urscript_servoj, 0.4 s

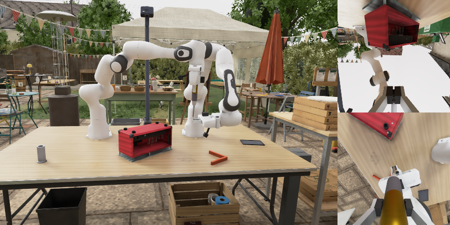R joints 40 37 34 62 -20 87 -176, 407 264 1147, -1 -2 -100, -91 40 0, 34. L joints -49 14 30 149 63 89 20, 407 273 955, -8 -100 -5, 100 -8 0, 2. Camera 1767 -81 1281, -97 14 -19, 13 99 2
servoj([0.6966, 0.6442, 0.5936, 1.0903, -0.3482, 1.5258, -3.0776]) # right
rq_move(148) # right
servoj([-0.8615, 0.2501, 0.5218, 2.5932, 1.1003, 1.5542, 0.3541]) # left
rq_move(248) # left

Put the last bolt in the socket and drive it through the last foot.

servoj([0.6846, 0.6352, 0.5962, 1.1318, -0.3460, 1.4941, -3.0740]) # right
rq_move(179) # right
rq_move(240) # left
